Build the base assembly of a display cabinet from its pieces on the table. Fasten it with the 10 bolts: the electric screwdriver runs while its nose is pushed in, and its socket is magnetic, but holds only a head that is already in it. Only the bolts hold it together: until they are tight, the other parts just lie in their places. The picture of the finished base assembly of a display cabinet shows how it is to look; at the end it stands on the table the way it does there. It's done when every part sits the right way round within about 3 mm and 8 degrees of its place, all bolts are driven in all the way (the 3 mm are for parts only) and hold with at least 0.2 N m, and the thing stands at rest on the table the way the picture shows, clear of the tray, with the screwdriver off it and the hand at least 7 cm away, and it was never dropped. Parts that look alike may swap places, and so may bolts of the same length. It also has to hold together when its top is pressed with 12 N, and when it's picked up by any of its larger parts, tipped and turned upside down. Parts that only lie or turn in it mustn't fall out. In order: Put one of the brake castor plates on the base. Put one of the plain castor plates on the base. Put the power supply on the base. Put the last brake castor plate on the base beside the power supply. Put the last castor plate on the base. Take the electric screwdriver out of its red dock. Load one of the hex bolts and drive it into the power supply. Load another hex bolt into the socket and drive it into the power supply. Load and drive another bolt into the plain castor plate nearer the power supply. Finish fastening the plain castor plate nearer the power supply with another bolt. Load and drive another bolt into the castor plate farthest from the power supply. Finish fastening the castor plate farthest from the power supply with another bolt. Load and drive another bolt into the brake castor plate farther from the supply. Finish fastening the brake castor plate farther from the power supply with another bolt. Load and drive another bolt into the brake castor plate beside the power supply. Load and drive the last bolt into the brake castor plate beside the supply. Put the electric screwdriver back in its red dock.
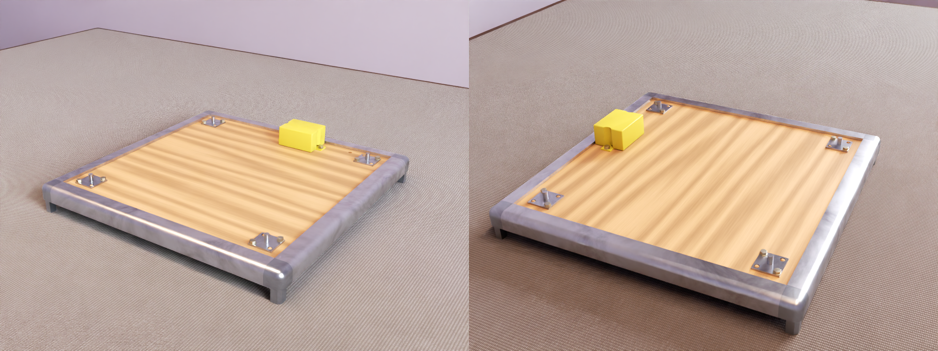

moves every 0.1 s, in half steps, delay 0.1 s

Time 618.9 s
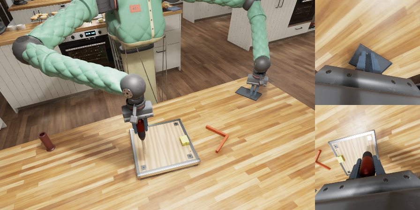C539 R472650381500600500402500478032e360577440 L643701505502600501409501541012e651584617

R476526478
R490516493 L499496501
hold
hold
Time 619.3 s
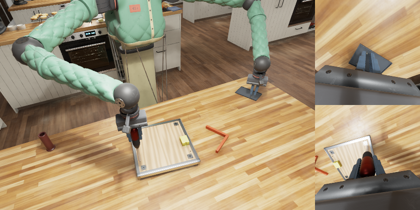C539 R469655378499600500402499479032e360579440 L643701505502600501409501541012e651584617

hold
hold
hold
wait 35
R497506500 L500500506
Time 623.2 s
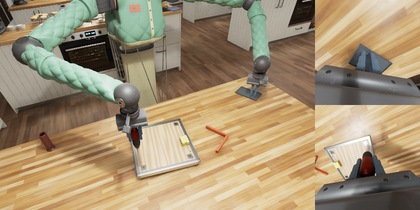C539 R469655378499600500402499479032e360579440 L643701505502600501409501541012e651584617

R499526499 L504510516
R499536499500502497500 L507520521499500501500
R497530500 L505528520
R497518500500500500500 L503528514
